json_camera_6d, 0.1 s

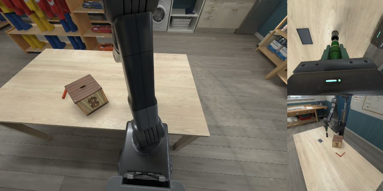R -60 -94 739, 0 59 81, 14 80 -59, 30. Base. Camera 742, 0 -59 -81
{"arm": {"position": [-0.060, -0.094, 0.739], "rotation": [0.990, -0.114, 0.085, 0.143, 0.797, -0.586], "gripper": 0.030}, "base": [0.000, 0.000, 0.000]}

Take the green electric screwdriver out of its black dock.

{"arm": {"position": [-0.061, -0.112, 0.715], "rotation": [0.990, -0.114, 0.086, 0.143, 0.797, -0.587], "gripper": 0.014}, "base": [0.000, 0.000, 0.000]}
